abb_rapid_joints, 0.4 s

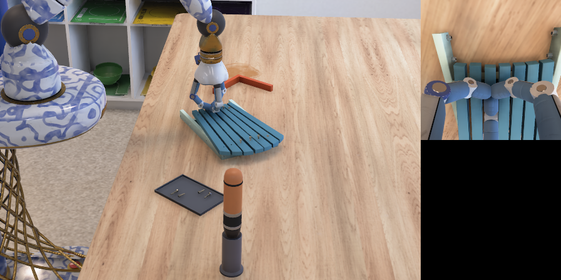R joints -28 45 -9 103 12 33 13, 496 169 42, 0 1 -100, 100 -4 0, 0, tips 0 -8 132, 7 4 133, -7 5 132. Torso joints 529. Base. Camera 632 -1567 903, -7 87 -48, 100 8 0
MoveAbsJ [-27.7,44.5,-8.8,103.1,12.4,32.9,13.0], vmax, fine, tool0;
g_MoveTo 0.0;
Set_thumb [0.0,-7.6,132.4];
Set_index [6.5,3.8,132.9];
Set_middle [-7.3,4.6,132.5];
Set_torso [529.4];
Set_base [0.0,0.0,0.0];

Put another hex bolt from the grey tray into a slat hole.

g_MoveTo 7.6;
Set_thumb [0.0,-12.1,132.2];
Set_index [10.9,6.9,132.9];
Set_middle [-10.7,6.7,132.4];
Set_base [-0.1,0.1,0.0];
